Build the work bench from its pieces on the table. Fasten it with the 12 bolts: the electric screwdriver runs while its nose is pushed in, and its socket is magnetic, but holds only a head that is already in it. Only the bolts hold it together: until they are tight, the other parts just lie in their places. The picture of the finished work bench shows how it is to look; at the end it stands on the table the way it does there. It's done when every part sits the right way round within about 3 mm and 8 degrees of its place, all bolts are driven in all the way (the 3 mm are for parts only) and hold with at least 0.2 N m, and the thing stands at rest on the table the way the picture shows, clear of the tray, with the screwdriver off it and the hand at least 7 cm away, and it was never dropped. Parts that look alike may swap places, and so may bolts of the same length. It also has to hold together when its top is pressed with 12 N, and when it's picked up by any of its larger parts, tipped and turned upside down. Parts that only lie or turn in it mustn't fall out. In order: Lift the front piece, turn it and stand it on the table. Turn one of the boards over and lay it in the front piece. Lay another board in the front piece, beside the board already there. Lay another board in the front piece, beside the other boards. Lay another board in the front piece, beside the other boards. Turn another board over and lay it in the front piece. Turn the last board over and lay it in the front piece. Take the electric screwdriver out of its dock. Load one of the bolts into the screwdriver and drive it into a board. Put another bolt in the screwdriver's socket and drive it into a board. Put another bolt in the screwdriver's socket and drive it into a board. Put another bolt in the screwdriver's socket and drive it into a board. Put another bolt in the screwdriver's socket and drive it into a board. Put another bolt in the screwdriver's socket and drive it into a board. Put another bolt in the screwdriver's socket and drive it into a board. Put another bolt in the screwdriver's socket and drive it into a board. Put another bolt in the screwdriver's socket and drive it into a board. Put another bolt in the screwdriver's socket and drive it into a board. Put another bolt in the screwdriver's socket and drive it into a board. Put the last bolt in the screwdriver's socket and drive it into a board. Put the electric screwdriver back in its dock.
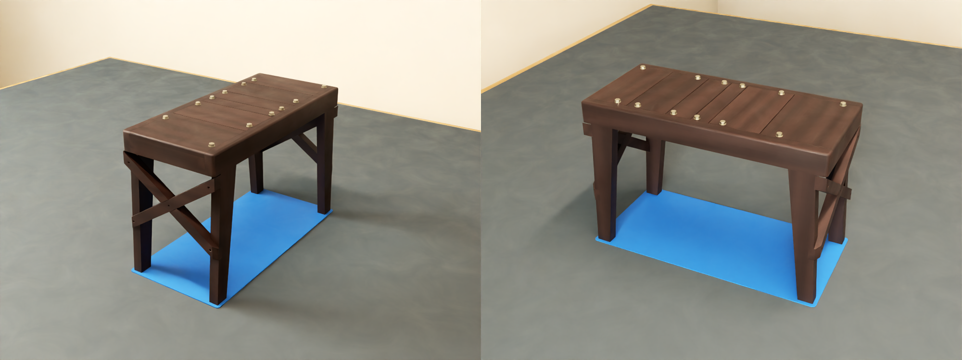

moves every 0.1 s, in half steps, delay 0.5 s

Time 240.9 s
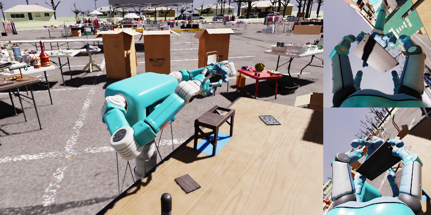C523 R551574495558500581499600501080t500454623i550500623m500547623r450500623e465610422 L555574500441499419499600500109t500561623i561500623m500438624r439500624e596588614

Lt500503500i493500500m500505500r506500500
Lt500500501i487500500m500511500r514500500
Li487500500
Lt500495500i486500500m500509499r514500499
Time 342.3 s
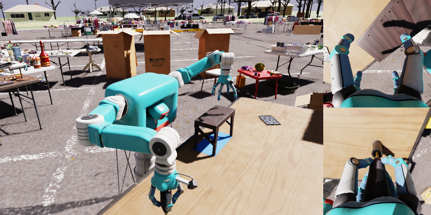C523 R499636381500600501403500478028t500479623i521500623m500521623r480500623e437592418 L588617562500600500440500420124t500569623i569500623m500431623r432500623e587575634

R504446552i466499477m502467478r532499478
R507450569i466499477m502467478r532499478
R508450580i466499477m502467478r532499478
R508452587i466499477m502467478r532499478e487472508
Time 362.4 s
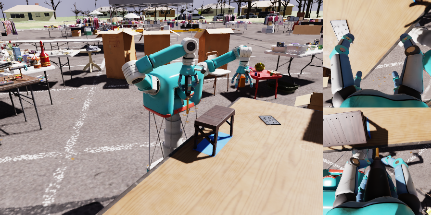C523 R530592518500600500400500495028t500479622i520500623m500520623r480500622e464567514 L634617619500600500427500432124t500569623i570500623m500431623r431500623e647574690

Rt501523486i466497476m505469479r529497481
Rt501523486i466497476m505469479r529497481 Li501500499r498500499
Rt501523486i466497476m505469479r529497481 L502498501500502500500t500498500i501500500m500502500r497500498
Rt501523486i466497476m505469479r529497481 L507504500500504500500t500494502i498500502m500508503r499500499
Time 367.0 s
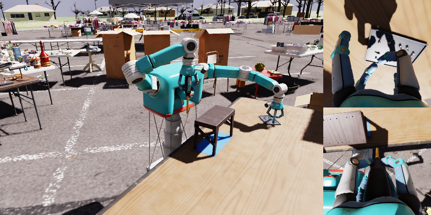C523 R530592518500600500400500495028t500479622i520500623m500520623r480500622e464567514 L693676604499600500413500549004t500510607i575500622m500492606r425500622e653609664

Rt501523486i466497476m505469479r528497482 Li514500491
Rt501524486i466497476m505469479r528497482 Li507500494r491500493
Rt501524486i466497476m505469479r528497482 Lr494500495
Rt501523486i466497476m505469479r528497482
Rt501523487i466497477m505469479r528497482 Li504500497
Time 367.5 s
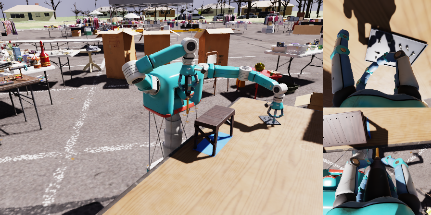C523 R530592518500600500400500495028t500479622i520500623m500520623r480500622e464567514 L693676604499600500413500549006t500511610i586500616m500491609r414500616e653609664

Rt501523486i466497476m505469479r528497482
Rt501524486i466497476m505469479r528497482
Rt501524486i466497476m505469479r528497482 Li503500497
Rt501523486i466497476m505469479r528497482 Li503500497
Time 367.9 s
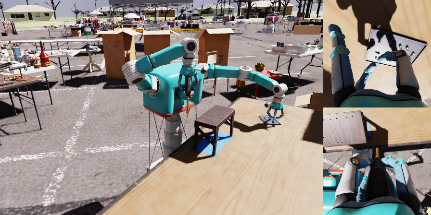C523 R530592518500600500400500495028t500480622i520500623m500520623r480500622e464567514 L693676604499600500413500549010t500512611i590500614m500488611r405500609e653609664

Rt501523487i466497477m505469479r528497482 Li503500497
Rt501523486i466497476m505469479r528497482
Rt501524486i466497476m505469479r528497482 Li503500497
Rt501524486i466497476m505469479r528497482 Li503500497
Rt501523486i466497476m505469479r528497482
Rt501523487i466497477m505469479r528497483
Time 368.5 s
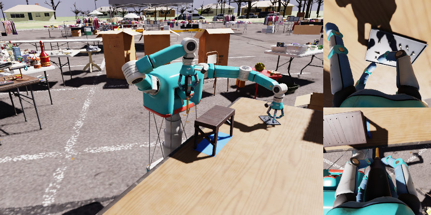C523 R530592518500600500400500495028t500479622i520500623m500520623r480500622e464567514 L693676604499600500413500549010t500512611i592500612m500488611r404500608e653609664

Rt501523486i466497476m505469479r528497482
Rt501524486i466497476m505469479r528497482
Rt501524486i466497476m505469479r528497482 Li505500495
Rt501523486i466497476m505469479r528497482
Rt501523487i466497477m505469479r528497483 Li503500497
Rt501523486i466497476m505469479r528497482 Li503500497
Rt501524486i466497476m505469479r528497482
Rt501524486i466497476m505469479r528497482 L499502502500504500500
Rt501523486i466497476m505469479r528497482 L499508502500508500500
Rt501523487i466497477m505469479r528497483 L499516502501514498500i505500495
Rt501523487i466497477m505469479r528497483 L499524502501520498500
Rt501524486i466497476m505469479r528497482 L499528502498520499500i503500497
Rt501524486i466497476m505469479r528497482 L499528502498514499500i503500497
Rt501523486i466497476m505469479r528497482 L498524503500508500500
Rt501523487i466497477m505469479r528497483 L497518500
Rt501523487i466497477m505469479r528497483 L499510502
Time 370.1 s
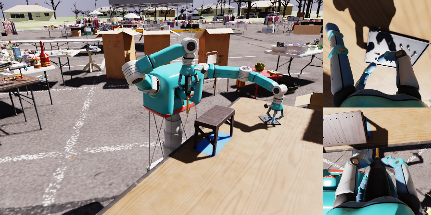C523 R530592518500600500400500495028t500479623i520500623m500520623r480500622e464567514 L693679604500600500417500556010t500512611i593500612m500488611r404500608e652611663

Rt501524486i466497476m505469479r528497482 L499506502t500499500m500501500
Rt501524486i466497476m505469479r528497482 L499508502t500496501m500504501
Rt501523486i466497476m505469479r528497482 Lt500496501m500504501
Rt501523487i466497477m505469479r528497483 Lt500497501m500504501
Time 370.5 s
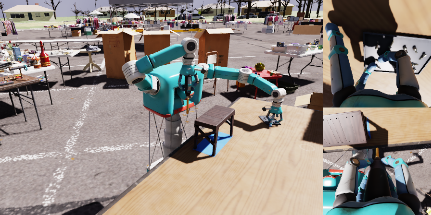C523 R530592518500600500400500495028t500479622i520500623m500520623r480500622e464567514 L693686604500600500423500563010t500512611i592500612m500488611r404500608e652614662

Rt501523487i466497477m505469479r528497483 Lt500497501m500503501
Rt501524486i466497476m505469479r528497482 Lt500497501m500503501
Rt501524486i466497476m505469479r528497482 Lt500501501m500500501
Rt501523486i466497476m505469479r528497482 L499506504t500499499i502500498m500504497r502500502
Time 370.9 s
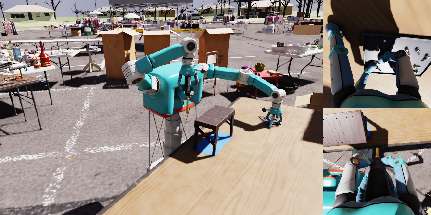C523 R530592519500600500400500495028t500480622i520500623m500520623r480500622e464567514 L693686604500600499423500563004t500509610i592500612m500491610r404500608e652615662

Rt501523487i466497477m505469479r528497483 Li501500499r504500503
Rt501523487i466497477m505469479r528497483 L498504506t500498499i499500500m500504498r505500504
Rt501524486i466497476m505469479r528497482 L496500505r505500504
Rt501524486i466497476m505469479r528497482 L498494503m500505498r504500503
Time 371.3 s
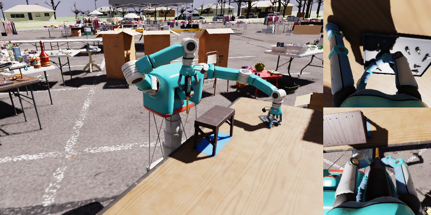C523 R530592518500600500400500495028t500480623i520500623m500520623r480500622e464567514 L693686604500600499423501563000t500505610i592500612m500494610r404500608e652615662

Rt501523487i466497477m505469479r528497483 L499490504t500497499i499500500r505500503
Rt501523487i466497477m505469479r528497483 L499484504m500506496r505500504
Rt501523487i466497477m505469479r528497483 L499478502t500496497i499500500m500507495r505500503
Rt501524486i466497476m505469479r528497482 L500478500t500495497m500508494r504500503
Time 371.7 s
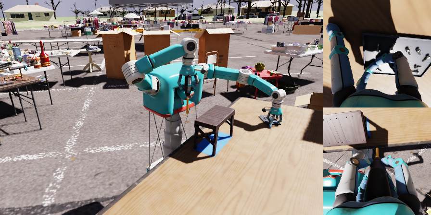C523 R530592518500600500400500495028t500479623i520500623m500520623r480500622e464567514 L692686604500600499423500563000t500506609i591500613m500494609r408500612e652615662

Rt501524486i466497476m505469479r528497482 L500482500t500495496i501500499m500509493r506500503
Rt501523487i466497477m505469479r528497483 L497488500t500494496i501500499r506500503
Rt501523487i466497477m505469479r528497483 L497492500i501500499m500510493r506500503
Rt501523487i466497477m505469479r528497483 L499496502
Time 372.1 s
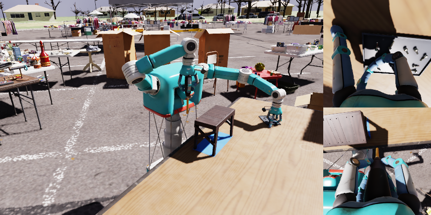C523 R530592518500600500400500495028t500479623i520500623m500520623r480500622e464567514 L692685605500600500423500563000t500506610i587500616m500494610r413500615e652613663

Rt501524486i466497476m505469479r528497483 Lr503500502
Rt501524486i466497476m505469479r528497483 Li503500498m500510492r503500502
Rt501523487i466497477m505469479r528497483 Lt500495496m500508493r503500502
Rt501523487i466497477m505469479r528497483 Lt500496497m500507495
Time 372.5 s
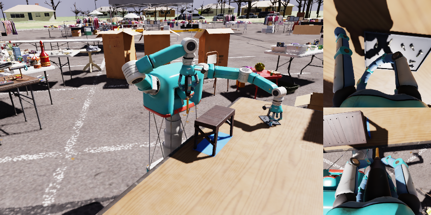C523 R530592518500600500400500495028t500479623i520500623m500520623r480500622e464567514 L692682604500600500423500563000t500505610i583500619m500494610r419500619e652612663

Rt501523487i466497477m505469479r528497483 Lt500497498m500506496
Rt501524486i466497476m505469479r528497483 Lm500505496
Rt501524486i466497476m505469479r528497483 Lt500498498r499500499
Rt501523487i466497477m505469479r528497483 Li504500497m500504496r497500498
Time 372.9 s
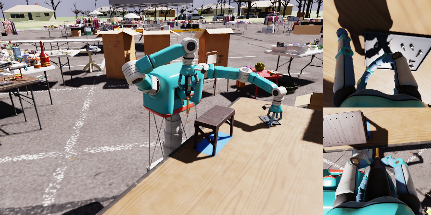C523 R530592518500600500400500495028t500479623i520500623m500520623r480500622e464567514 L692682604500600500423500563000t500505610i582500620m500495611r424500622e652612663

Rt501523487i466497477m505469479r528497483 Li505500497m500504497r496500498
Rt501523487i466497477m505469479r528497483 Lt500498499i506500496r495500498
Rt501524486i466497477m505469479r528497483 L499494502r496500498
Rt501524486i466497477m505469479r528497483 L499488502i504500497m500503497r497500498
Rt501523486i466497476m505469479r528497483 L496480502500496500500i503500498r497500498
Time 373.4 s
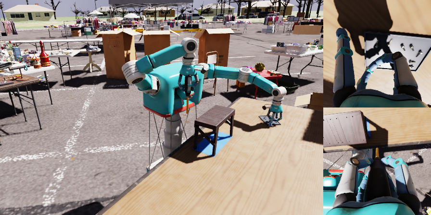C523 R530592518500600500400500495028t500480623i520500623m500520623r480500622e464567514 L692682604500600500423500563000t500506610i582500619m500495611r424500622e652612663

Rt501523487i466497477m505469479r528497483 L490474500500488500500
Rt501523487i466497477m505469479r528497483 L481468499500476500500t500499499
Rt501524486i466497477m505469479r528497483 L474462498499466502500e505470516
Rt501524486i466497477m505469479r528497483e500500500 L465458497499456502500i501500499
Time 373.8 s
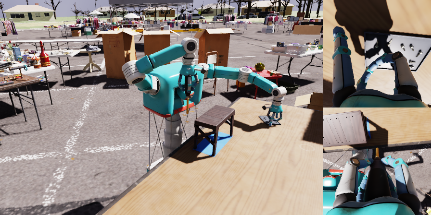C523 R530592518500600500400500495028t500480623i520500623m500520623r480500622e464567514 L692681604500600500423500563000t500506610i586500617m500494611r419500619e653612663

Rt501523486i466497476m505469479r528497483 L457460498499446502500e504474522
Rt501523487i466497477m505469479r528497483 L452458498498440503500i501500499r499500499
Rt501523487i466497477m505469479r528497483 L451466499498438506500
Rt501524486i466497477m505469479r528497483 L455460494497438508500
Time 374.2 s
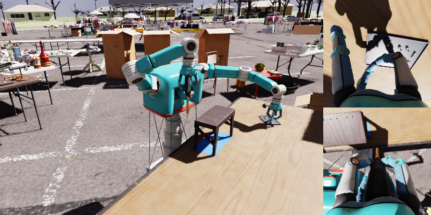C523 R530592518500600500400500495028t500479623i520500623m500520623r480500622e464568514 L690676604500600500415500553000t500505610i588500615m500494610r417500618e653607666

Rt501524486i466497477m505469479r528497483 L454460496496438509500
Rt501523486i466497476m505469479r528497483 L451460496495438511500
Rt501523487i466497477m505469479r528497483 L454460496495438514500
R504496505501502498500t501523487i466497477m505469479r528497483 L454462496495438516500
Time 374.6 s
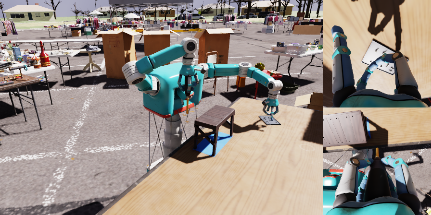C523 R530592519500600500400500495028t500479623i520500623m500520623r480500622e464568514 L680668603498600498401498515000t500506610i587500616m500494610r416500617e654602671

R509494511502504497500t501524486i466497477m505469479r528497483 L454460496496438519500
R520492520504506495500t501524486i466497476m505469479r527497483 L452460498498440520500
R535490530507510493500t501523486i466497476m505469479r527497483e520488500 L452460498498440523500
R551488539513514489500t501523487i466497477m505469479r527497483 L455462497497440528500
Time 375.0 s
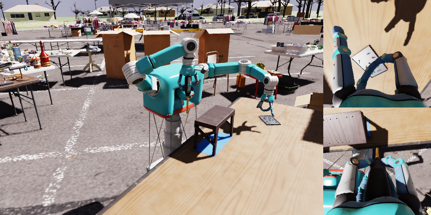C523 R530592519500600500400500495028t500480622i520500623m500520623r480500622e464568514 L670660602493599493405491469000t500506610i586500616m500494610r416500617e654598675

R562486547515518486500t501523487i466497477m506469479r527497483 L455462497496442529500
R568486552515520486500t501524486i466497476m506469479r527497483 L454466499498444530500
R570486556518520486500t501524486i466497476m506469479r527497483 L456464500500446534500
R572486557519520487500t501523486i466497476m506469479r527497483 L458464499500450537500
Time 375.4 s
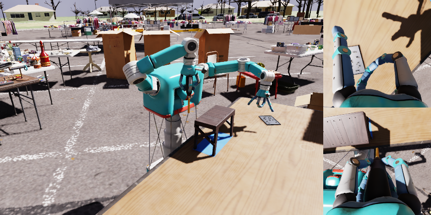C523 R533592521502600503400502499028t500480622i520500623m500520623r480500622e467567514 L660652600484598485431478431000t500506610i586500617m500494610r416500617e653595680

R572486557519520487500t501523487i466497477m506469479r527497483 L460466498499452539500
R573484556519520487500t501523487i466497477m506469479r527496483e543490509 L460466498501454540500e496490526
R570484556519520487500t501524486i466497476m506469479r527496483 L460466498501454543500
R569486555521520488500t501524486i466497476m506469479r527496483 L458466497503456547500m500503498
